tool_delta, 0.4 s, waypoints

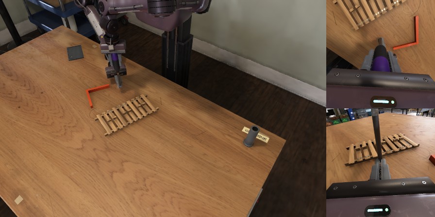R -228 904 971, 30 27 -91, -95 0 -31, 2. L -225 744 959, 0 100 0, -100 0 -4, 31. Base. Camera 964, 1 75 66, 100 -1 0

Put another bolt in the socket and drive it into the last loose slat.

R500500500500500500507 L500500499500500500469 B500500500
